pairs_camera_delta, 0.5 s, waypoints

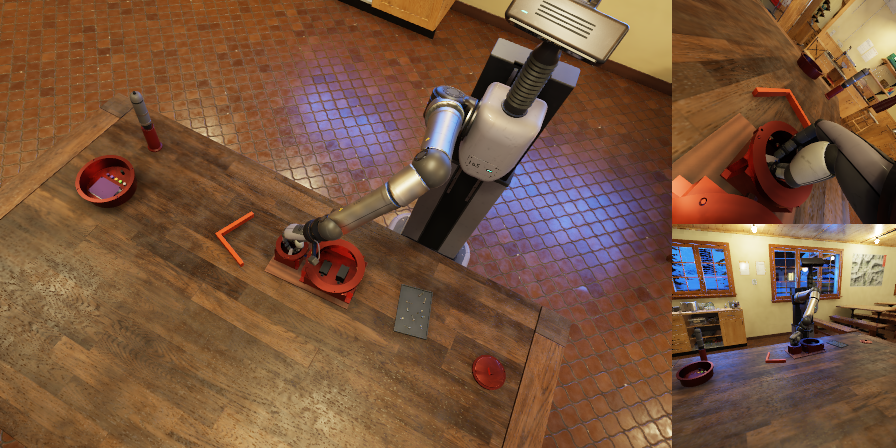R -130 71 1255, -15 55 82, -89 -44 14, 1, tips 13 29 105, 13 49 105, 6 37 56, -9 35 50. Base. Camera 1168, 10 -51 -85

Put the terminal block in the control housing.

grip=+2 thumb thumb_x=+0 thumb_y=-2 thumb_z=+0 index index_x=+0 index_y=+2 index_z=+0 middle middle_x=+0 middle_y=+0 middle_z=+0 ring ring_x=+0 ring_y=+0 ring_z=+0 | base forward=+0 left=+0 turn_left=+0.0
